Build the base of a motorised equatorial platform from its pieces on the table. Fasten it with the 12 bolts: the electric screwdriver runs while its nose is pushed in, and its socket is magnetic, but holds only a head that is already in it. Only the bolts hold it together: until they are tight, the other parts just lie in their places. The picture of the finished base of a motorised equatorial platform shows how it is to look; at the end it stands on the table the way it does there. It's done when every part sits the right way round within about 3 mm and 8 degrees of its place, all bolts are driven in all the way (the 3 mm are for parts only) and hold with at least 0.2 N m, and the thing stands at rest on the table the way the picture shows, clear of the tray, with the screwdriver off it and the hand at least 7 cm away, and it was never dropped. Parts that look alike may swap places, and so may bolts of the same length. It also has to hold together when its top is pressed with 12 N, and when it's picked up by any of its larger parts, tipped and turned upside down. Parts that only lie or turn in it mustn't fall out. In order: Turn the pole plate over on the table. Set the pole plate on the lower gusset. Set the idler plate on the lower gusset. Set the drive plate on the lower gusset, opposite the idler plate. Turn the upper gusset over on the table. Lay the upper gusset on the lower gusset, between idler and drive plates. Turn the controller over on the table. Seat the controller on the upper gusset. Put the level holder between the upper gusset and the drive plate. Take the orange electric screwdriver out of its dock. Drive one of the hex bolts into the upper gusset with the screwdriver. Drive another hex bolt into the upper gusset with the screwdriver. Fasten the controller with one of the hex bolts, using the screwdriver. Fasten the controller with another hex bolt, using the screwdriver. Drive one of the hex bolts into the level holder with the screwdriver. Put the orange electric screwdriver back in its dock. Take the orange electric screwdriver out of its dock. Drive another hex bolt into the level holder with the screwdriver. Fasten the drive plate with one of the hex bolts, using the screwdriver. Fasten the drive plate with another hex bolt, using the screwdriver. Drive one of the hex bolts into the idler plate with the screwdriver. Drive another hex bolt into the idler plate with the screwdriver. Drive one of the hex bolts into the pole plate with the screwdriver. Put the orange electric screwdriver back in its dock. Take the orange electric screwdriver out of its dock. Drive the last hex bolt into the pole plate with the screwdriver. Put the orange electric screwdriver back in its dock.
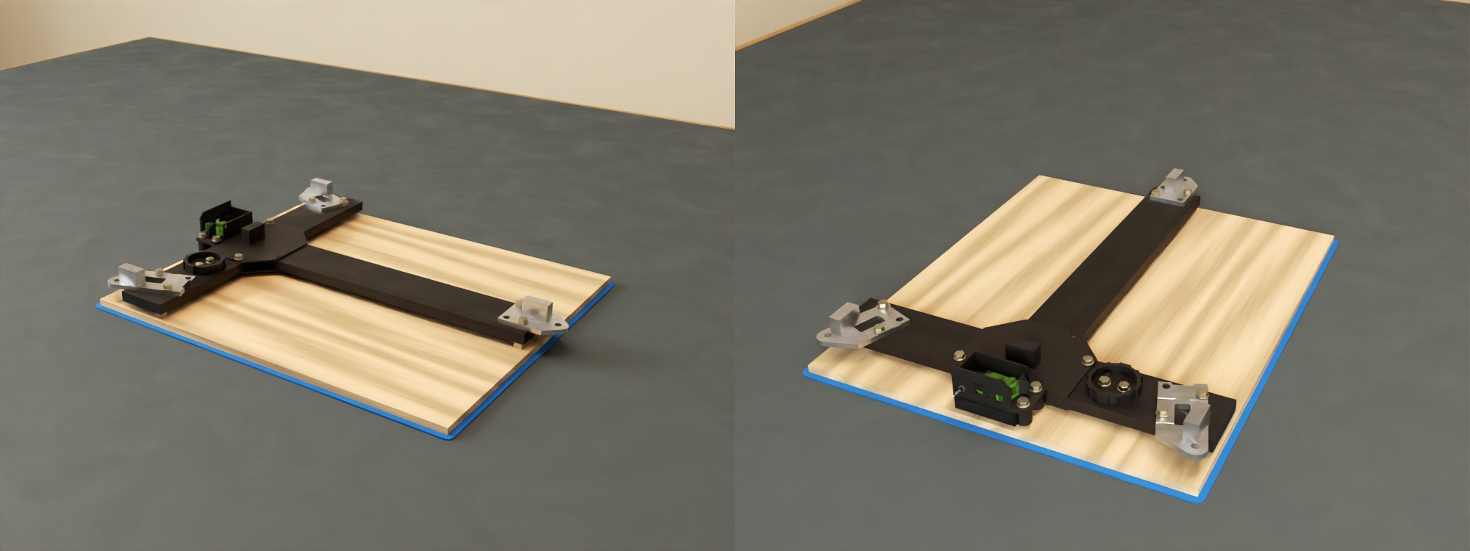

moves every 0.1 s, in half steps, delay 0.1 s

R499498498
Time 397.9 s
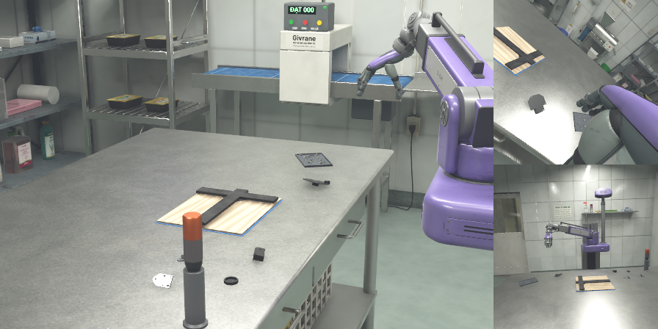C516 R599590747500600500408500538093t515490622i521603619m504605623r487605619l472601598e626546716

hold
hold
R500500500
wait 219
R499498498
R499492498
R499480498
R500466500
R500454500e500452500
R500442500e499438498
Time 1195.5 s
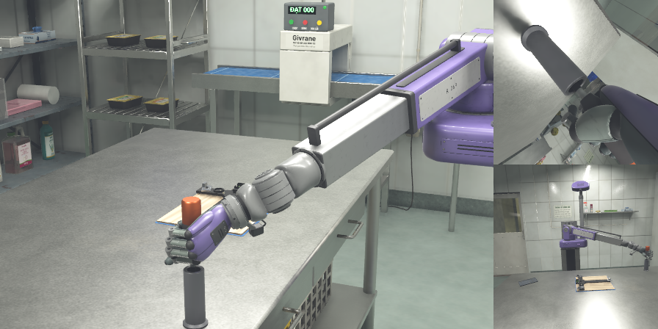C516 R462623542405515528481544412000t536565602i519532573m506529574r492525570l479527569e532592568

R501502502
hold
hold
Ri500499495
hold
hold
Rm499500499
hold
Ri501499495
Rm500500499
hold
hold
hold
Rm501500499
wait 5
R503498501i501498495
R503508501
R504520503
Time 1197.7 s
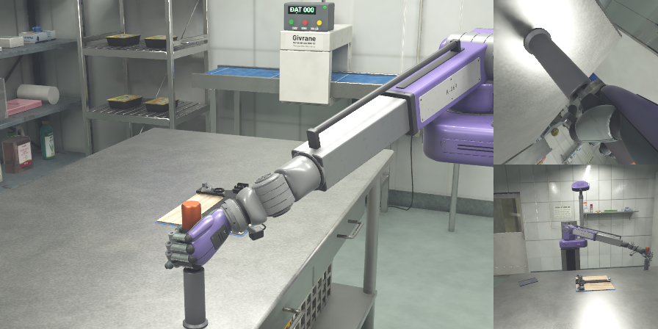C516 R462624542405516528481544412000t536565602i519532573m506529574r492525570l479527568e532594568

R504522503t498503498m500501498
R503516501
R503514501
Rt498503498m499500499
Ri500500496
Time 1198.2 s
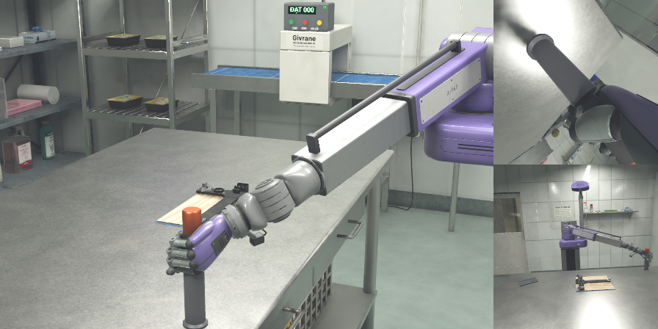C516 R462627542406517528482543412000t537565602i520530573m506529574r492525570l479527568e531597568

R503512501
Ri500501496
hold
R503512501t499498502i500501505m500500501r500500499l501501496
Rt500487510i501506524m500503509r500501504l501501498
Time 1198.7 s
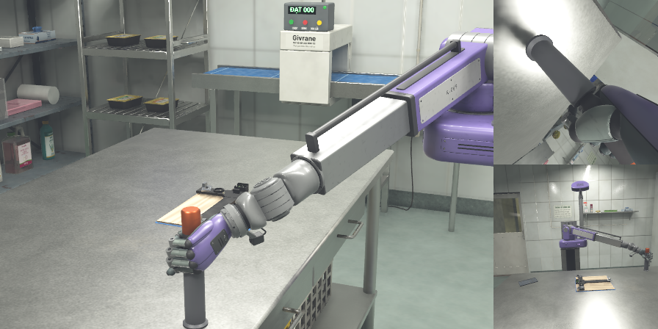C516 R462627542406519528482542411000t537565601i519531573m505529574r492525570l479527568e531596568

Rt493463521i503535545m500524537r499507525l500502508
Rt485448520i503562544m499551547r496541547l496524530
Rt482446510i503565526m499568534r496567543l493556532
Rt486462501i501542504m499546513r497564522l493563519
Rt490476497i499515497r500542501l495548499
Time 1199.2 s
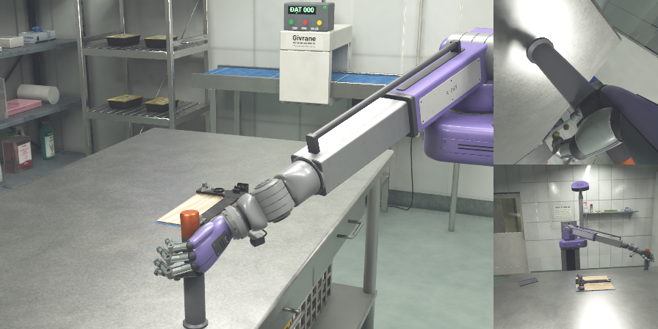C516 R463629542406519527483543411051t525514625i522583623m504576623r488562619l475552600e531597568

Rt493484497i499513496m500512499r500516497l500520495
Rt497493498i499511496r500509497l501507497
Rt500499500i499509497r500504499l501504498
Rt501503501i500501500m500500499r500501499l500501499
R507498501t501504501i500497501m500499500r500497500
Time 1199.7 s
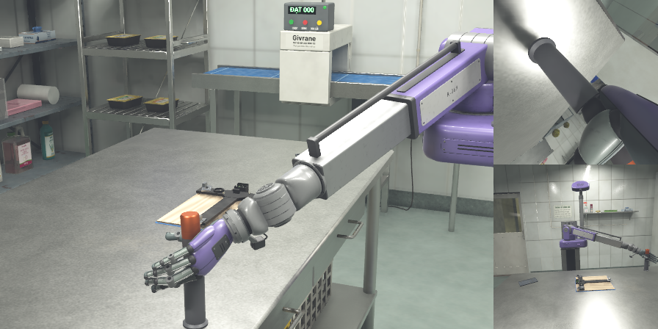C516 R463629542406516528481544412093t514488621i521607618m504605623r487605619l472599600e532598567

R517498499t500512502i500492503m500498501
R532498493t501527502i500486504m500494501r500498500
R548498488t501540498i500480504m500489501
R567498482t502534496i500482503m500489500
R582498477t499478498i500508498m500503499l501498501
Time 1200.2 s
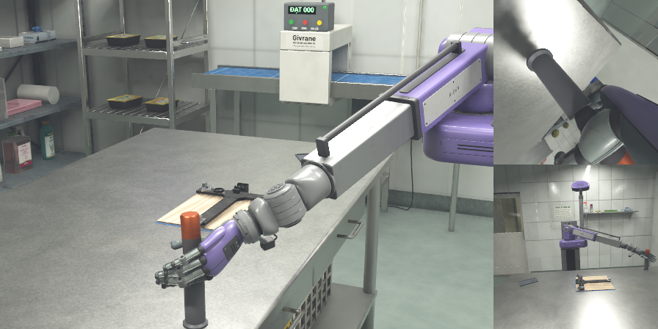C516 R469629541405516528482544412064t516516624i521592622m504598624r488601619l472599599e538598567

R590498475
R590498475t499465497
R571498482t500488498
R549500488t500498500
R528500493
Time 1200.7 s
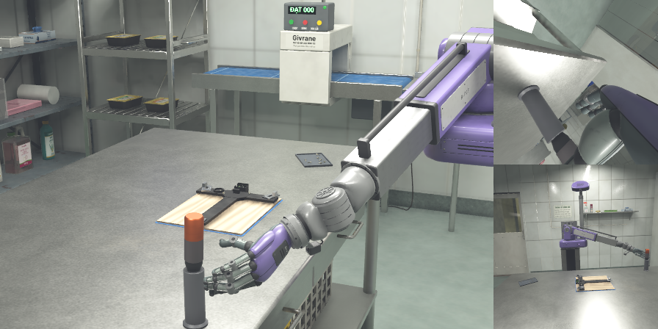C516 R491629534405516528482544412093t515491621i521600620m504601623r488601619l472597600e557598562

Rt500502500
hold
hold
hold
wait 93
R495498503496500502500
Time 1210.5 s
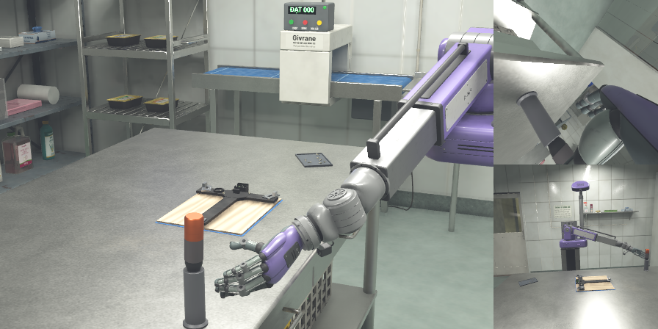C516 R494629533405516528481544412091t515494622i521600620m504601623r488601619l472597600e560598561

R478498510488498503500
R463500515480496505500
R451500519474496506500
R445500519474496506500
R440500518480496505500
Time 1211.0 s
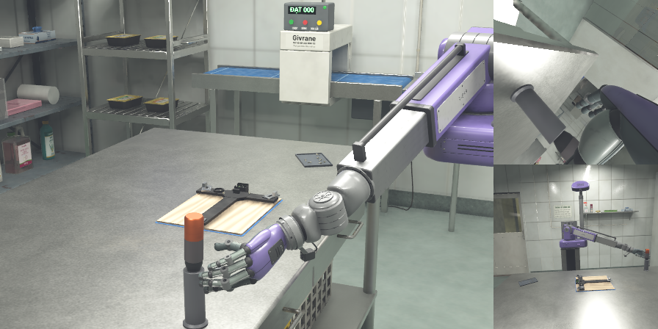C516 R485629536404517523482529406091t515494622i521600620m504601623r488601619l472597600e554600566

R436500515488496503500
R431498517
R435496517
R453496513
R467496509
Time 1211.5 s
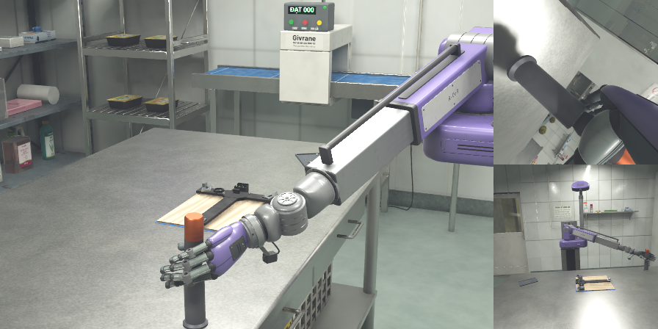C516 R468629540404517520483522404091t515494622i521600620m504601623r488601619l472597600e539603572

R477498507
R483498506
hold
hold
R501498502
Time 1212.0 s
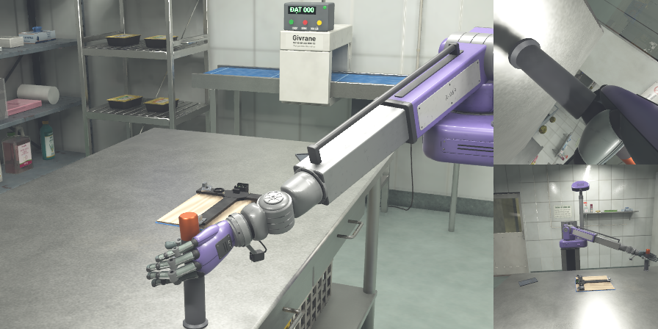C516 R463629541403516520483522404091t515494622i521600620m504601623r488601619l472597600e533603573

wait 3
Rt502505501i501489502m500497500
Rt509525502i500461498m500477499r500488502l500497502
Rt514546496i499441477m501450485r501455495l501476506
Rt515556486i498449461m501440465r503434471l505446493
Rt510545481i498471458m501455460r504443452l508441472
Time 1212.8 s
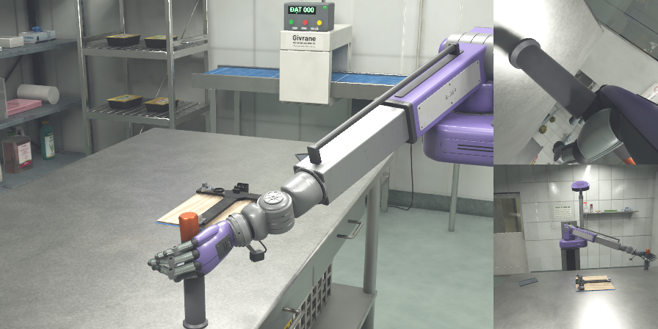C516 R463629541403516520483522404013t526528622i521549610m505563616r488571620l471581606e533603573

Rt504526485i499490474m500479471r503470455l513461459
Rt501510494i499495487l506485473
Rt499509494i499496489m500497491r500498490l501496488
Rt498509494i500496488m500498493r500499491l501498492
Rt498510493i500496488m500499496r500499490l502497491
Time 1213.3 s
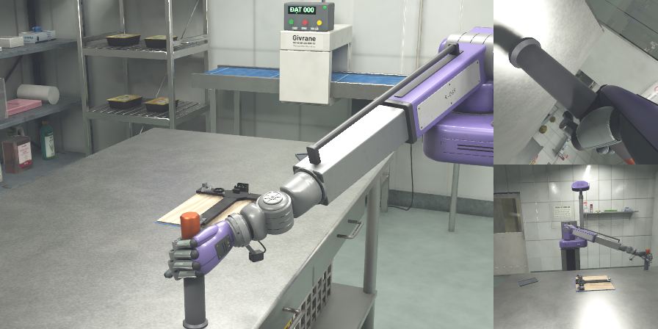C516 R463629541404516520483522404000t536558607i519535582m505530578r491527575l480531575e533603573

Rt499507495i500498488m500499496r500500491l502497490
R504492500t498507494i500498489m501499495r500500491l502497489
R506482499t498508494i500497489r500500490l502497488
R506466499t498508495i500497489m500499495r500500490l502497486
R504450500i500497489r500500489l502498485
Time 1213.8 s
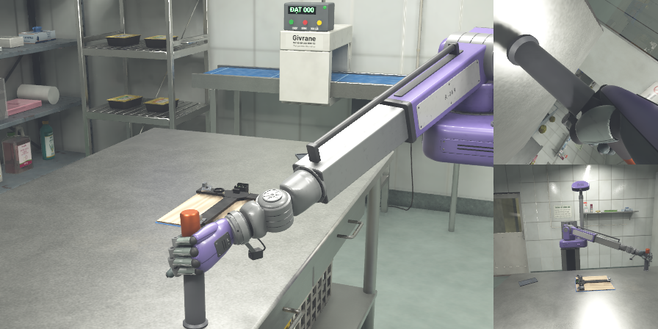C516 R463627541403516520483522404000t535565601i519534576m506529576r492527574l481530574e533602573

R504428498t498506497i500496488m500499495r500500488l502498484
R503408496r500499489l502498483
R504400498i500496488m500500495r500499488l502498482
R504404498i500496487
R504418500m500500495r500499487l502498481
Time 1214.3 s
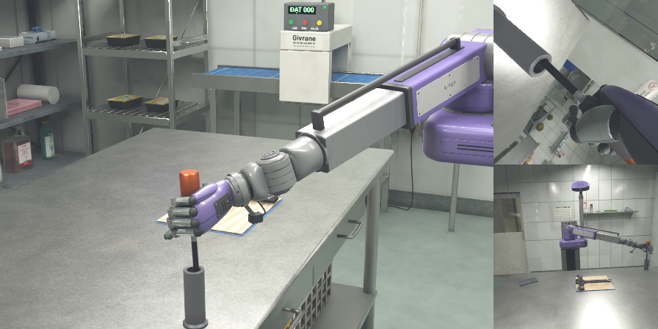C516 R463607541403515520483522404000t535566601i519533576m506529575r492526573l480530573e534586573

R504438500i500496486m500500494r500499486l502498480
R504460503
R499482503t497505497i500496486r499500485l502498479
Ri500495485l502498478
R501496502r499500484
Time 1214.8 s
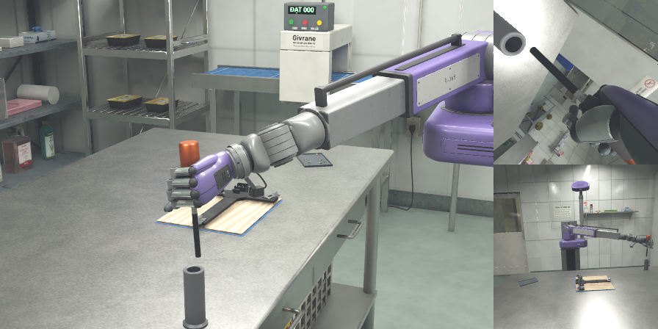C516 R463596540403516520483522404000t534566601i519532575m506529574r492526572l480529572e534574573

R503496501499500498500t498505498
Rr500501484
Rt498505498i500496485r500501483l503498478
Rl503498477
Ri500496484r500502482
Rt498505496
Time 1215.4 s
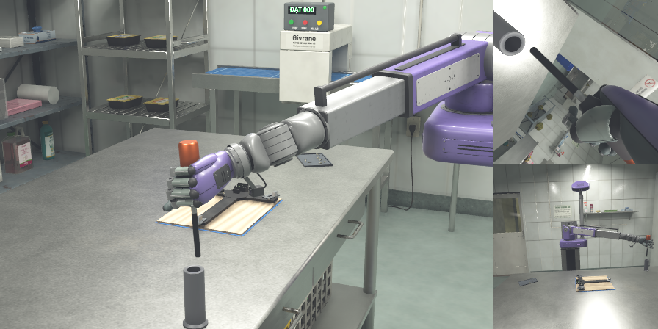C516 R463596540403517520483522404000t535565603i519532575m506529574r492526572l481529572e534574573

Rr499502481l502498476
hold
Rl502498475
Ri501496484
hold
Ri500496483r500502481
hold
Rr500503480
R502498504499500498500
Rr499502481l503498475
Rt497505498
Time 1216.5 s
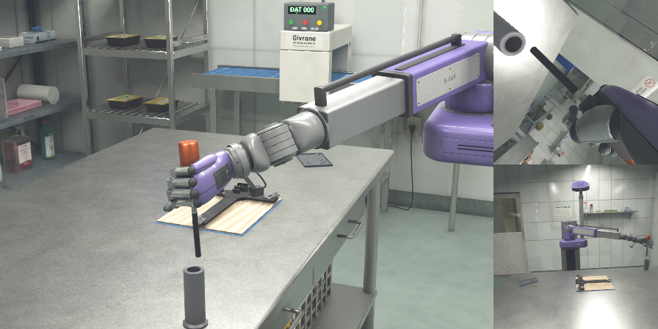C516 R463596541404517520484522404000t535565601i519531574m506529574r492526571l481528572e534574573

hold
hold
Ri501497483r500502480
hold
hold
hold
Rt498505496
hold
hold
hold
Ri501497482r499502480
hold
hold
Rt497505498l502499476
hold
Ri500497482
Rm500501496
Rl502498476
hold
Rt498505497
hold
Ri501498482
Rl501498476
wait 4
Rm499500496
Rl502499476
hold
Rr500502480
hold
Rm500501496
hold
Rt498505497
hold
Rt499505496m501500496
hold
hold
hold
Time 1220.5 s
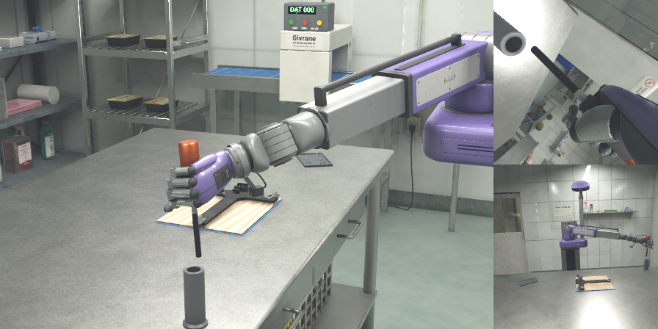C516 R463596541404517520484522404000t535566601i519531573m506529574r492525571l481528572e534574573

Rt498504498
R503498507499504498500
R509500524501512497500m499501497r499502480
R513502545503520496500
R516504566504528494500t499504498i500498483l501498476
R518506580503534492500
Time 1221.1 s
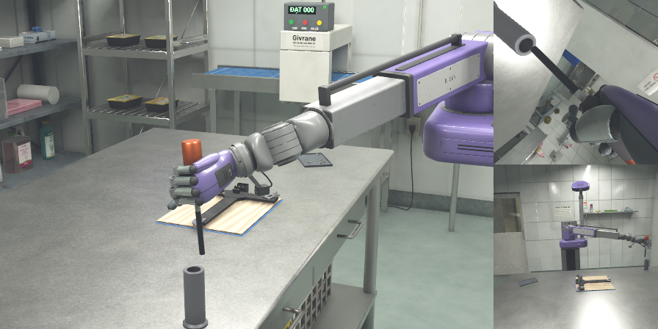C516 R465597548406518530474523406000t535566601i519531573m505529574r492525571l481528572e536574574

R522506587505538491500
R524506588505540491500m500500497
R527508589502540490500t498503498
R529508588502538490500
R529506588502540490500
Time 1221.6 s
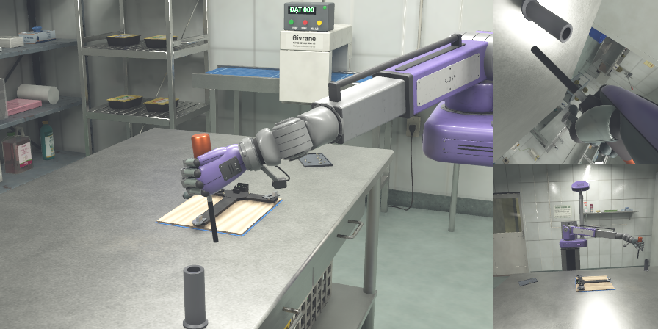C516 R471600572423523560447528420000t536566601i519531573m505529574r492525571l480528572e541573580

R530504586502540490500t499503499l502499476
R530506587502540490500
R532508591500540491500
R535508592499540489500
R538508593499540489500
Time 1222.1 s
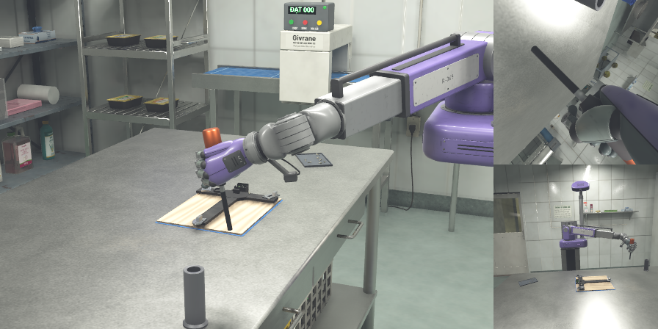C516 R480602596450527582425534444000t536565602i519531573m505529574r492525571l480528572e543572586

R537510591498540490500t498504498
R536510589498538490500
R537510591498538492500
R540512589497540493500
R540512589494540492500i500498484
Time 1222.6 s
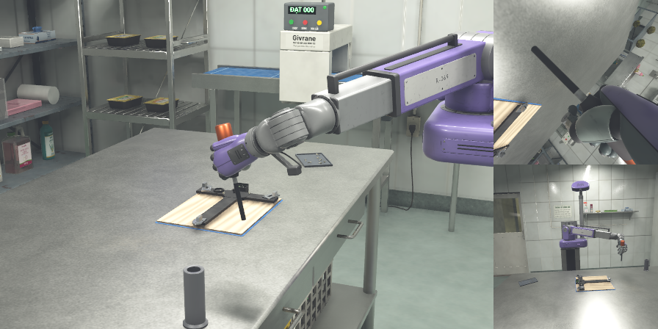C516 R491606621483531594413540471000t536565602i519531573m505529574r492525571l480528572e542572596

R539510586494538492500
R539510586496540491500
R541510587494540492500
R544508583495538494500
R546508582493538494500m501500497
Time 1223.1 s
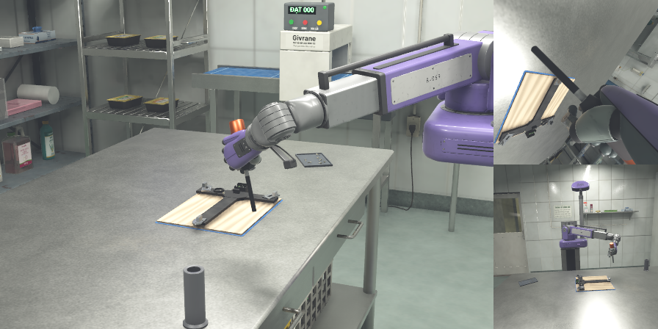C516 R503610644519535592411545501000t536565602i519531573m505529574r492525571l480528572e539573610

R547510580493540494500
R549510581493540494500
R549512581491538495500
R550512582491538495500t498504497m500500497
R549512581492538497500
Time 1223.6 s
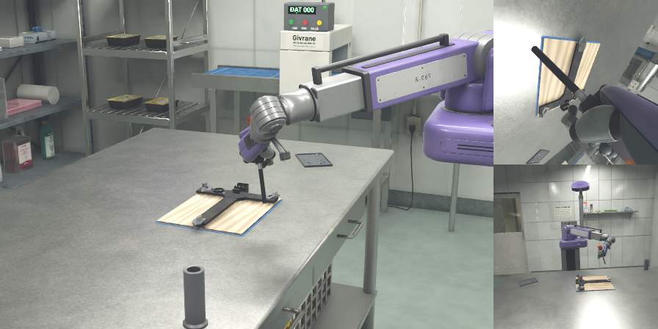C516 R517613664550539577418550528000t536565602i519531573m506529574r492525571l480528572e537573628

R549512576492538497500
R550510573490538498500m499500497
R551508571491538500500i500498485
R554510567491538500500
R553512565491538500500
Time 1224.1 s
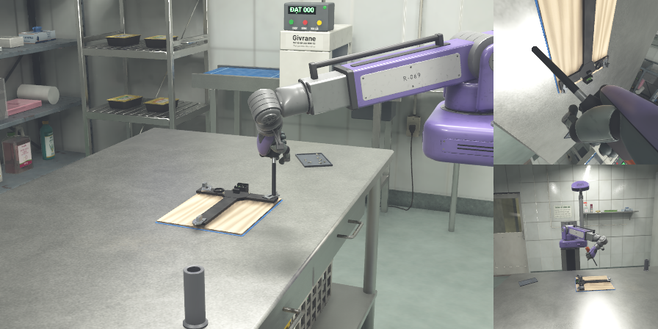C516 R531617683574542552433554551000t536566601i519531573m505529574r492525571l480528572e537574649

R554512567491538500500t499503499
R553512565492538502500
R552512562492538502500
R549512561493538503500
R547512557493536503500r500502480
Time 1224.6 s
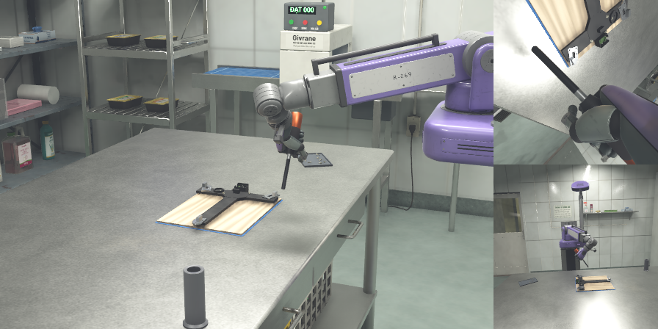C516 R546621699587545520454559566000t536565602i519531573m505529574r492525571l480528571e540575671

R548512555493536503500m500500498
R547510553494538505500
R546510551494538505500
R546512549494536505500
R545512547494536507500i501498486
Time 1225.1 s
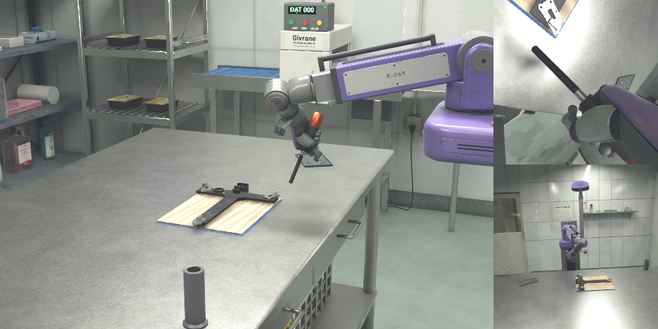C516 R558625711587548486477563575000t536565602i519531573m505529574r492525571l480528571e546576693

R542512546494536507500m501501498
R539512546494536507500
R536512543494536507500t498504498
R535512541497536508500
R534512539499536507500
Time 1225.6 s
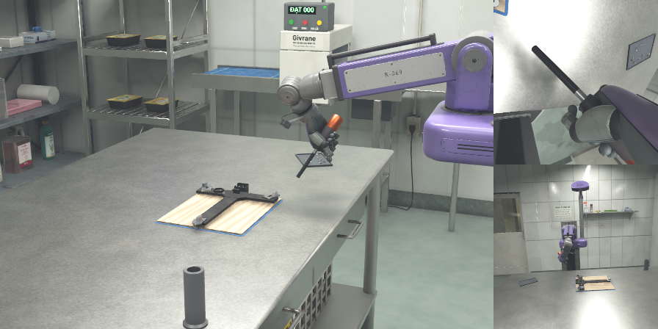C516 R568629722573551455500567575000t536565602i519531573m506529574r492525571l480528571e556577714

R532512540499536507500
R530512539498536510500m499500497
R528514540498536510500i500499486
R528514540500536509500
R525514539502536508500
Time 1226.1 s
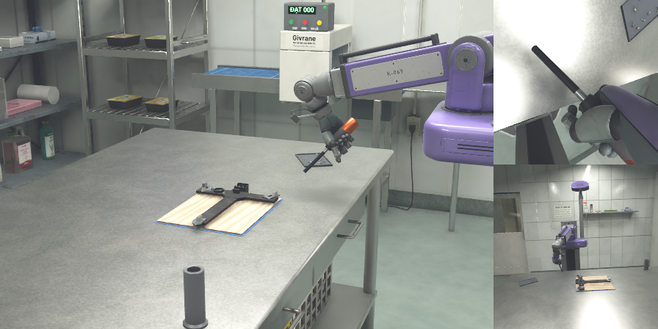C516 R575633732549554432520569569000t536565602i519531573m505529574r492525571l480528571e567579731

R521512539502536508500
R518514538502536508500r499502481
R514514540502536508500i500498487
R512514539502538508500
R510514540502536508500
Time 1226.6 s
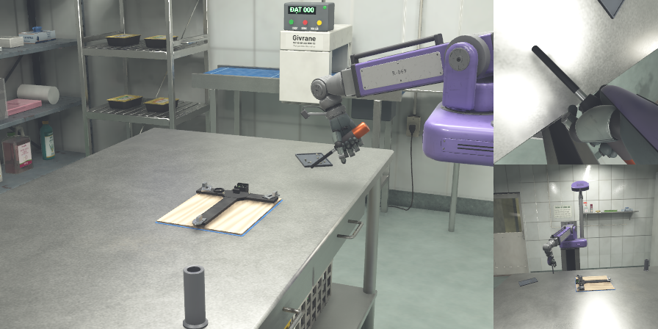C516 R579638742519556419537572559000t536565602i519531573m505529574r492525571l480527571e578582746

R510514540504536509500
R505512539506536508500m500499498
R501512539505536506500
R500514542505538506500r500502481
R501514544506538508500i500498488
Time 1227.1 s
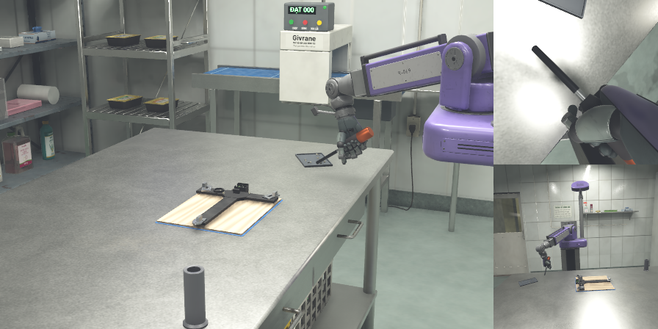C516 R579642752487558420550574545000t536565602i519531573m505528574r492525571l480527571e588584758

R497514546506538508500m501500498
R495514545507534506500
R495516540506530504500
R498516532506524504500l501499477
R500518524
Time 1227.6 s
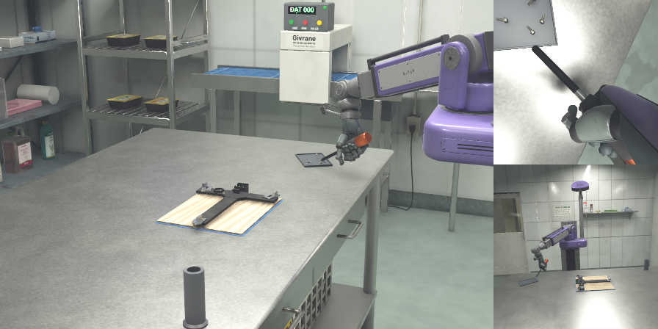C516 R577647764460560431558575531000t536565602i519531573m506528574r492525571l480527571e595587766

R503518516502504499500
R502510508l502499477
Rm499501498
Ri501498488
Rl502499476
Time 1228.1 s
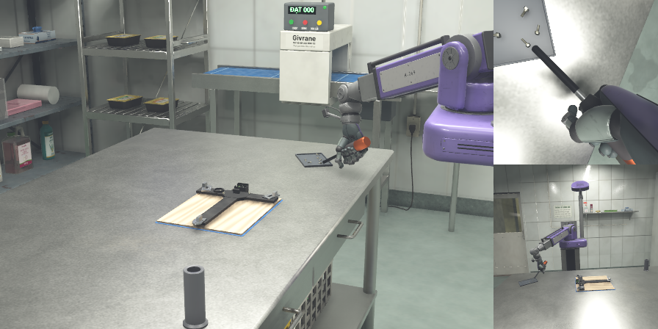C516 R577651767457560433559575530000t536565602i519531573m506529574r492525571l480527571e596591769

hold
R502498499503500501500i500498489
hold
hold
Rm500500497
Rl503499476
Rr500502482
hold
hold
Rm501500498l502499476
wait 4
Rr499502482
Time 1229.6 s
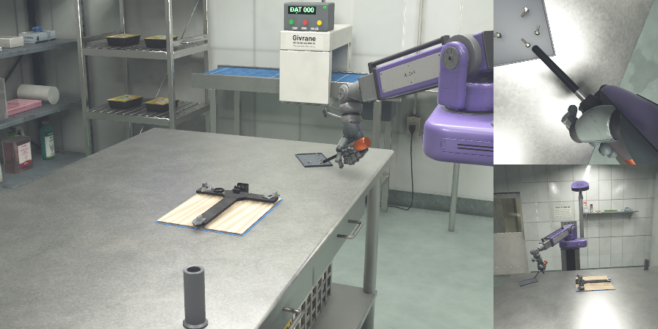C516 R577651767456560433558575530000t536565602i519531573m506528574r492525571l480527571e596590768

Ri501499490m500499497
hold
hold
Rm499500498
hold
hold
hold
hold
hold
Rr500503482
Ri500498490
Rm501500498
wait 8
Rm499500498
hold
hold
hold
hold
Ri500498491
Rm500501497
hold
Rm501501498
hold
hold
hold
Rm500500497
Ri501498491
hold
hold
Rm500499498
Rt498503499
hold
hold
hold
Rr500503483
hold
Rt498504498
Ri500498491
hold
Rm499500497
Rt498504497
Rr499502483
hold
hold
Rr499503482
R500498500500500500500m501500498
R496500500499500503500
R494502501499500503500
R495504504t499503499r500503483
R494506507
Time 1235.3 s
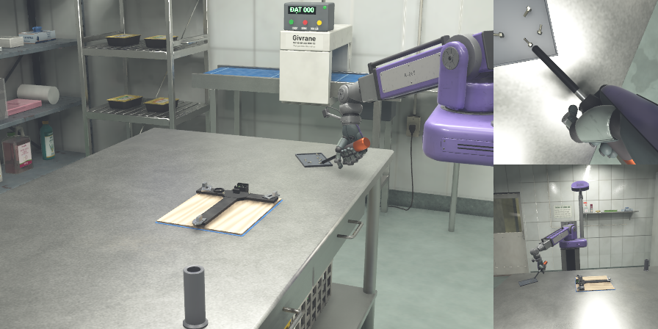C516 R576651767456559433557577530000t536566601i519531573m506529574r491525571l480527571e596591769

R490502511
R488498517
R485498520500500500500
R483498521t498503498
R483498519
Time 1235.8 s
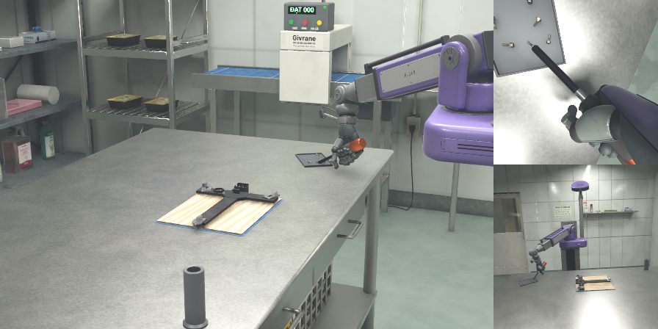C516 R573652771455559433557577530000t536565602i519531573m506529574r492525571l480527571e594592773

R482498522
R482496522
R483496521
R485498520m500501498l503499476
R485498520
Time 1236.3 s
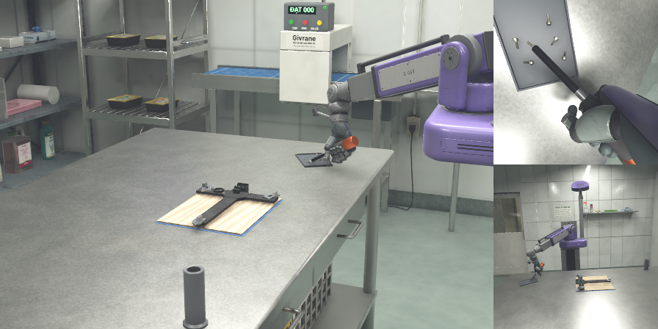C516 R568652777455559433557577530000t536565602i519531573m506529574r492525571l480527571e589592778

R483498521r500502482
R483500521i501499492
R483500521
R482498522l502499476
R481496520m499500497
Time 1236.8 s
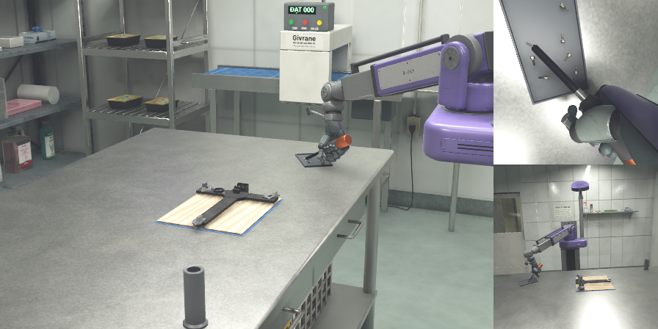C516 R563652783455559433557577530000t536565602i519531573m506529574r492525571l480527571e585593784

R482496518500502500500
R482496513500506500500
R482496509500512500500
R479498501499518498500i500498492m500499498
R478498500500520500500
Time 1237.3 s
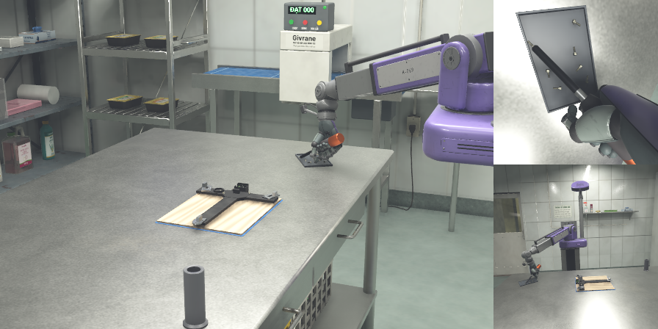C516 R558652787452559435558577527000t536565602i519532573m505529574r492525571l480527571e581593788

R482498504502516499500t498504498
R488498512500512500500m501500498
R492498521
R496498524
R500496522
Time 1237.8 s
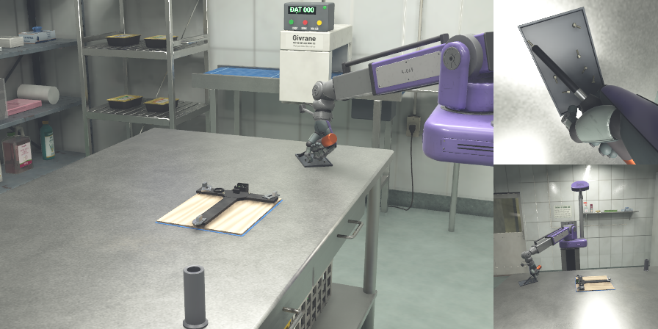C516 R553652790444559441561577520000t536565602i519531573m506529574r492525571l480527571e579593790

R500496518r499502482
hold
hold
R505496496m500500497
R506496493
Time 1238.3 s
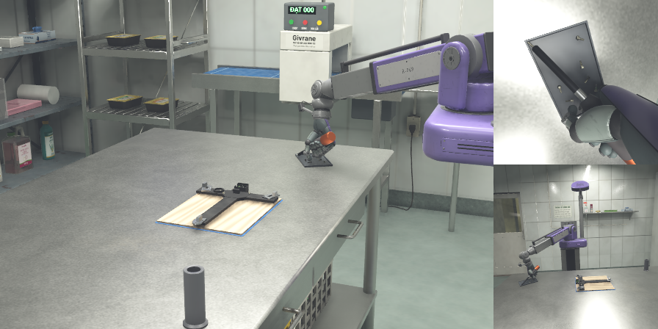C516 R553652793444559441560577519000t536565602i519531573m506529574r491525571l480527571e578593793

R506494493501500497500
R504492494
hold
hold
hold
